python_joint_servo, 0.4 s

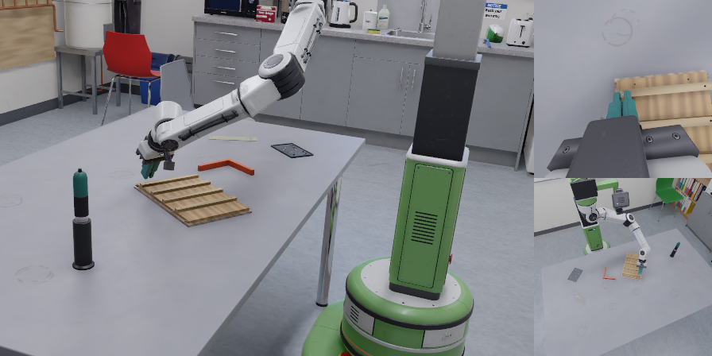R joints -101 64 117 76 -101 -42 63, 694 308 62, 44 -28 -85, -49 -87 3, 6. Torso joints 536. Base. Camera -172 1807 682, 30 -89 -34, -94 -34 7
arm.servo_j([-1.760, 1.115, 2.040, 1.331, -1.767, -0.727, 1.097])
arm.gripper.move(0.006)
torso.move(0.536)
base.move(0.000, 0.000, 0.000)

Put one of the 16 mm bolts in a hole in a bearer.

arm.servo_j([-1.753, 1.091, 2.048, 1.290, -1.789, -0.714, 1.144])
arm.gripper.move(0.003)
